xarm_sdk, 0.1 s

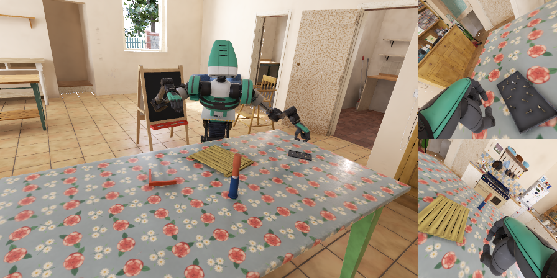R 552 -241 1009, 21 14 -97, 79 55 25, 1, tips 18 35 106, 18 59 108, 6 44 74, -10 40 66, -21 39 59. L 419 575 832, 0 0 -100, -29 -96 0, 6, tips 17 -32 107, 18 -62 108, 6 -43 74, -10 -40 66, -21 -39 59. Base. Camera 1931 0 1424, -92 -3 -38, -6 100 6
right.set_servo_cartesian([552.2, -240.6, 1008.8, 165.4, -0.1, 124.8])
right.set_gripper_position(13)
right.move_thumb(17.8, 34.9, 106.2)
right.move_index(18.3, 59.1, 108.1)
right.move_middle(6.3, 43.6, 74.1)
right.move_ring(-9.6, 40.2, 66.0)
right.move_little(-21.0, 38.9, 59.3)
left.set_servo_cartesian([418.6, 575.3, 832.0, -179.9, 0.1, -16.8])
left.set_gripper_position(50)
left.move_thumb(17.1, -31.8, 106.8)
left.move_index(17.9, -61.6, 107.7)
left.move_middle(6.3, -43.3, 73.7)
left.move_ring(-9.9, -40.1, 66.0)
left.move_little(-20.8, -38.7, 59.2)
base.move(0.0, 0.0, 0.0)

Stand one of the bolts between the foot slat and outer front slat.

right.set_gripper_position(14)
right.move_thumb(17.7, 34.2, 106.3)
right.move_index(18.2, 59.0, 108.1)
right.move_middle(6.0, 43.7, 73.8)
right.move_ring(-9.7, 40.6, 65.2)
right.move_little(-20.8, 38.9, 59.4)
left.set_servo_cartesian([418.1, 575.3, 817.5, -179.9, 0.0, -16.7])
left.set_gripper_position(40)
left.move_thumb(17.1, -30.2, 106.3)
left.move_index(18.5, -58.5, 107.3)
left.move_middle(6.2, -43.9, 73.1)
left.move_ring(-9.9, -40.1, 65.9)
left.move_little(-20.6, -38.6, 59.1)
